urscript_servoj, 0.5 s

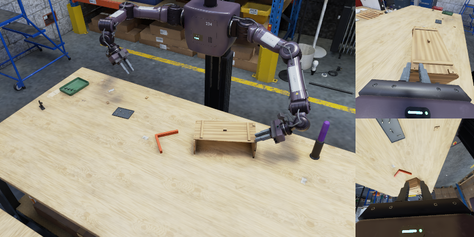R joints 100 73 -93 93 -76 39 32, 488 -289 267, 6 65 -76, -100 9 0, 29. L joints 85 70 -124 51 -9 78 -128, 529 492 136, 33 -80 -49, -92 -38 0, 21. Torso joints 706. Base. Camera 1619 728 1189, -64 -40 -65, -50 86 -4
servoj([1.7407, 1.2807, -1.6156, 1.6272, -1.3316, 0.6801, 0.5653]) # right
rq_move(188) # right
servoj([1.4753, 1.2244, -2.1573, 0.8845, -0.1641, 1.3612, -2.2260]) # left
rq_move(207) # left
set_torso([0.706])
set_base([0.000, 0.000, 0.0000])

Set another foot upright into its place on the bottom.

servoj([1.4579, 1.2397, -2.1443, 0.9042, -0.1613, 1.3497, -2.2231]) # left
rq_move(255) # left
set_base([0.000, 0.000, 0.0003])
